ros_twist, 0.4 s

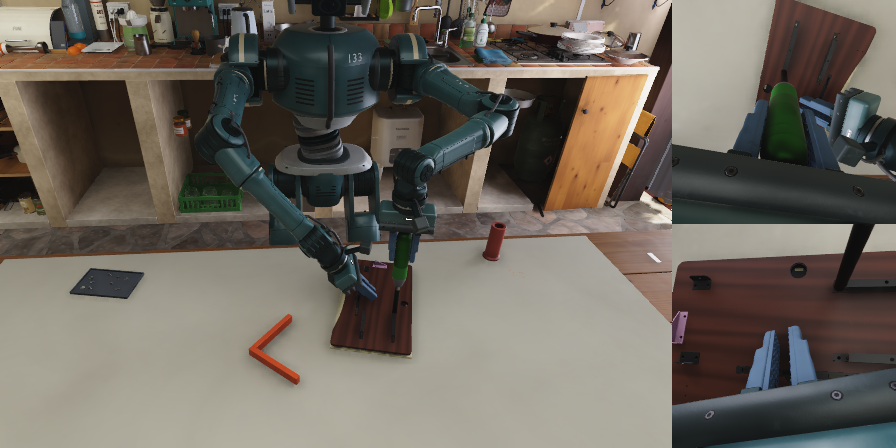R 455 75 791, 1 65 -76, 100 -1 0, 12. L 519 123 952, 1 0 -100, -21 -98 0, 33. Base. Camera 1277 -111 1543, -83 10 -55, 10 99 2

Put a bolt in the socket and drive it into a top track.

right_twist: {linear: {x: 0.000, y: 0.000, z: 0.000}, angular: {x: 0.00, y: 0.00, z: 0.00}}
right_gripper: {position: 0.012}
left_twist: {linear: {x: 0.006, y: -0.006, z: 0.000}, angular: {x: 0.00, y: 0.00, z: 0.00}}
left_gripper: {position: 0.000}
cmd_vel: {linear: {x: 0.000, y: 0.000}, angular: {z: 0.000}}
